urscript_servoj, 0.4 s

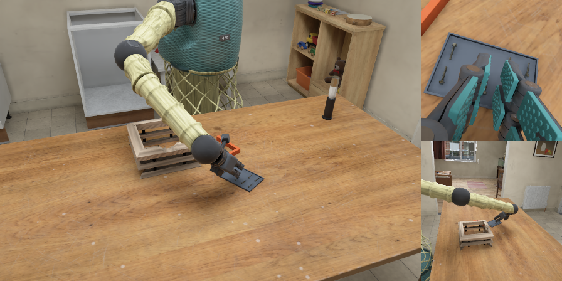R joints 86 42 71 58 -36 -82 -109, 863 -318 61, -28 65 -71, 92 39 -1, 15. Torso joints 633. Base. Camera 1705 -862 816, -74 39 -54, 46 89 1
servoj([1.5013, 0.7349, 1.2470, 1.0055, -0.6326, -1.4349, -1.9082])
rq_move(222)
set_torso([0.633])
set_base([0.000, 0.000, 0.0000])

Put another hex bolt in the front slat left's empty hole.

servoj([1.4799, 0.7264, 1.2568, 0.9859, -0.6339, -1.4337, -1.9264])
set_base([0.000, 0.000, 0.0002])
